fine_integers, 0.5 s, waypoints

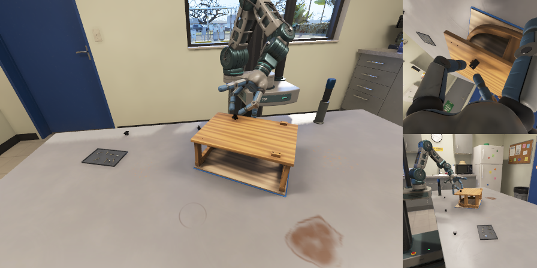R 436 -241 173, 32 -60 -73, 88 47 0, 28, tips 0 -24 157, 124 0 138, 0 23 158, -124 0 139. Base. Camera 1072 -433 448, -86 7 -51, 10 99 -4
43575,-24099,17271,12614,21056,-5013,2801,0,-2353,15741,12363,0,13811,0,2348,15757,-12358,0,13856,0,0,0

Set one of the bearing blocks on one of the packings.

44404,-25372,18165,15285,25448,-1522,2820,0,-2388,15744,12351,0,13819,0,2389,15755,-12356,0,13805,-17,-1,-1
